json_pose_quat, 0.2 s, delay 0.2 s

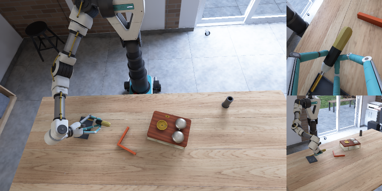R 532 -216 800, -49 52 -70, 78 -9 -62, 19, tips 0 -23 198, 4 12 195, -4 12 195. Base. Camera 908 167 1808, -49 -9 -86, -2 100 -9
{"arm": {"position": [0.532, -0.216, 0.800], "rotation": [0.387, -0.736, -0.554, 0.042], "gripper": 0.019, "thumb": [0.000, -0.023, 0.198], "index": [0.004, 0.012, 0.195], "middle": [-0.004, 0.012, 0.195]}, "base": [0.000, 0.000, 0.000]}

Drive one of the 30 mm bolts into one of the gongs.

{"arm": {"position": [0.526, -0.219, 0.799], "rotation": [0.387, -0.734, -0.557, 0.044], "thumb": [0.001, 0.009, 0.187], "index": [-0.017, -0.011, 0.182], "middle": [0.016, -0.010, 0.182]}}
